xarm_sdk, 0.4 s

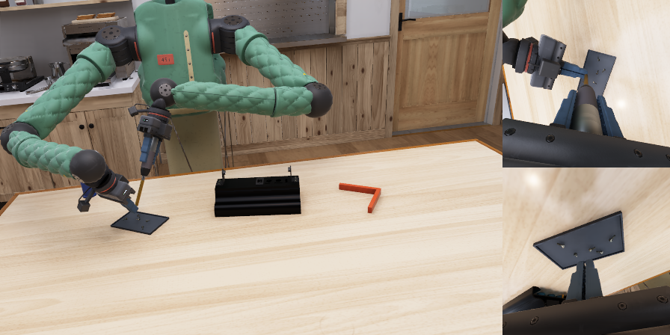R 773 -153 59, -40 33 -86, -64 -77 0, 2. L 702 -95 181, 40 -35 -85, -76 40 -52, 31. Base. Camera 1909 113 635, -92 8 -39, 12 99 -8
right.set_servo_cartesian([772.5, -152.8, 58.9, 180.0, 31.1, -39.9])
right.set_gripper_position(13)
left.set_servo_cartesian([702.4, -94.5, 180.6, -148.4, -5.9, -121.4])
left.set_gripper_position(238)
base.move(0.0, 0.0, 0.0)

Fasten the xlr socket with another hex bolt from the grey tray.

right.set_servo_cartesian([772.5, -152.9, 59.2, 180.0, 31.2, -39.9])
right.set_gripper_position(122)
left.set_servo_cartesian([702.4, -94.4, 180.5, -148.4, -5.8, -121.3])
left.set_gripper_position(161)
